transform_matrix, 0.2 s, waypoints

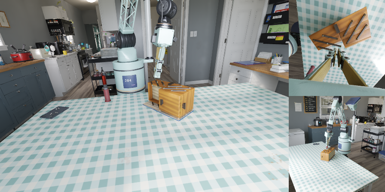R 540 176 228, 5 -18 -98, 100 7 4, 6. Base. Camera 1326 29 430, -92 7 -39, 10 99 -6
matrix: -0.057 0.997 0.053 0.540 0.981 0.065 -0.185 0.176 -0.188 0.042 -0.981 0.228; gripper: 0.006
base: 0.000 0.000 0.000

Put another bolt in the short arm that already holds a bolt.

matrix: -0.086 0.995 0.043 0.535 0.966 0.093 -0.242 0.216 -0.244 0.021 -0.969 0.218; gripper: 0.005
